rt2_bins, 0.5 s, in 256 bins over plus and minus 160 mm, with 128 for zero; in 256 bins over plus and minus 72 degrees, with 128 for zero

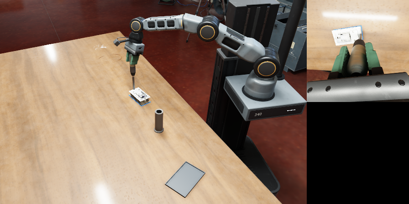R -187 -601 216, 12 -24 -96, -89 -46 0, 30. Base. Camera 1090 -717 934, -78 14 -61, 18 98 0

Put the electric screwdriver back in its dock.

0 128 127 139 128 128 131 252 128 128 128
